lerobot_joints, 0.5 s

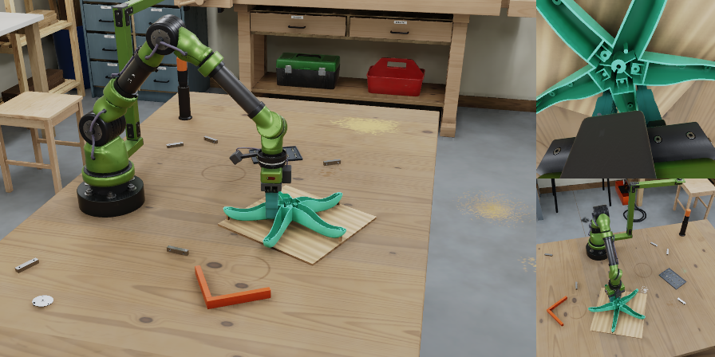R joints 7 34 8 101 -21 52 -21, 433 -4 37, 0 0 -100, 20 -98 0, 30. Camera 788 -1380 809, -23 87 -44, 97 25 -1
{"j1.pos": 6.9, "j2.pos": 34.4, "j3.pos": 8.3, "j4.pos": 101.4, "j5.pos": -20.6, "j6.pos": 52.3, "j7.pos": -20.6, "grip.pos": 32}

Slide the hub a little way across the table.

{"j1.pos": 5.7, "j2.pos": 31.0, "j3.pos": 6.5, "j4.pos": 107.2, "j5.pos": -18.2, "j6.pos": 49.2, "j7.pos": -20.7, "grip.pos": 0}
